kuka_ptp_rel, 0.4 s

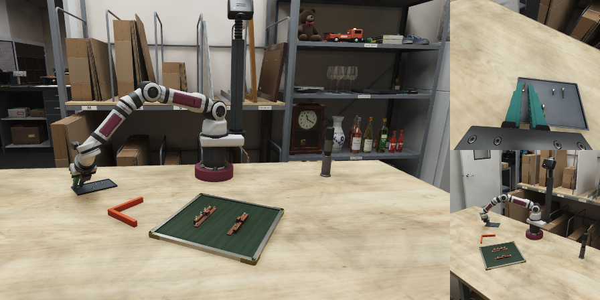R joints 59 68 68 -76 67 -73, 115 -533 783, -59 -40 -70, -56 83 0, 11. Camera 1264 -126 1212, -96 13 -25, 13 99 2

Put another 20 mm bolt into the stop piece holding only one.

PTP_REL {A1 -0.08, A2 0.86, A3 -0.50, A4 -0.13, A5 -0.17, A6 0.48}
GRIP(0.0)
